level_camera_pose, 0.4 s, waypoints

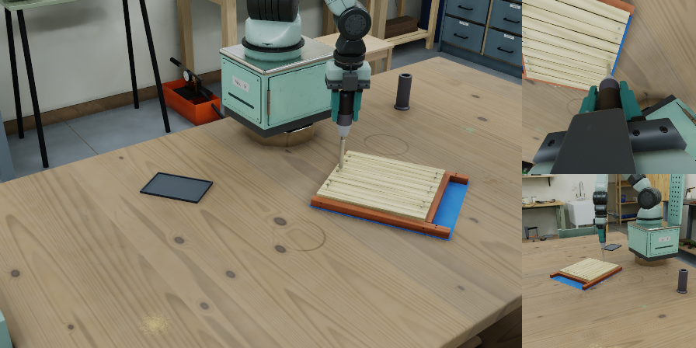R 194 603 1315, 0 100 1, -100 0 -2, 36. Camera 778, 0 50 87, 100 0 0
R549651579500600501400500498036

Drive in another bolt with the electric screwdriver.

R549651579500600501400500498026
